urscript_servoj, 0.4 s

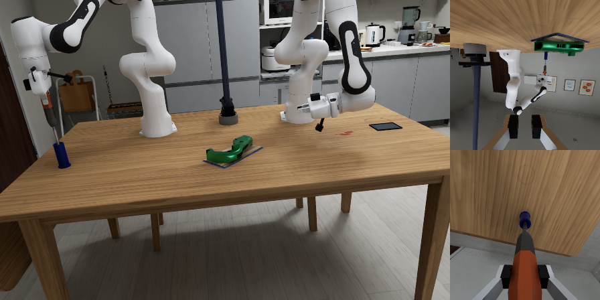R joints -7 -13 -41 139 -10 52 -146, 368 -706 273, 0 1 -100, 97 26 1, 31. L joints 2 18 -19 151 59 93 7, 339 275 139, -25 -96 -14, 97 -25 0, 16. Camera 1608 -130 519, -92 6 -38, 9 99 -7
servoj([-0.1240, -0.2299, -0.7107, 2.4242, -0.1771, 0.9105, -2.5433]) # right
rq_move(158) # right
servoj([0.0288, 0.3094, -0.3382, 2.6357, 1.0278, 1.6245, 0.1292]) # left
rq_move(203) # left

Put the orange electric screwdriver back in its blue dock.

servoj([-0.1054, -0.1415, -0.7409, 2.4679, -0.1226, 0.7944, -2.5873]) # right
rq_move(255) # right
